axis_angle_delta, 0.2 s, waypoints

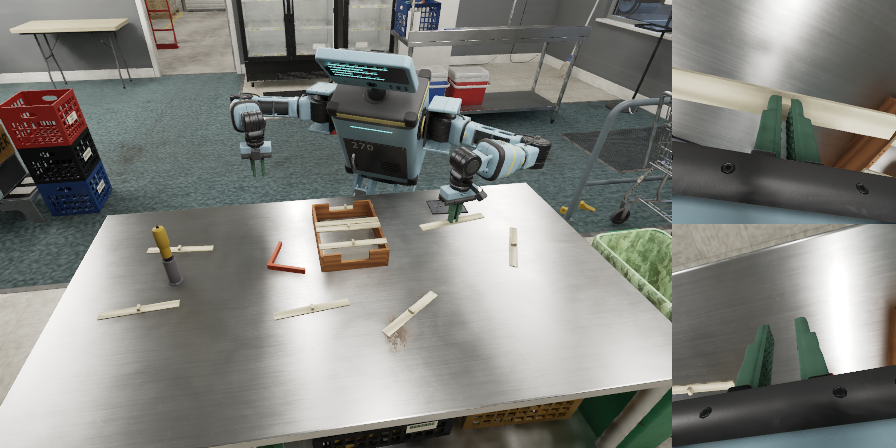R 411 -371 940, 0 -1 -100, -50 86 -1, 22. L 418 369 927, 0 0 -100, 64 -77 0, 7. Base. Camera 1532 400 1681, -74 -30 -60, -37 93 0

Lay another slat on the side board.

right position: 0.0 0.0 0.1; rotation: 0.70 -0.70 0.12 0.3
left position: -0.5 -4.9 0.3; rotation: 0.00 0.06 -1.00 1.0; gripper: 0.0
base: 0.0 0.0 0.0
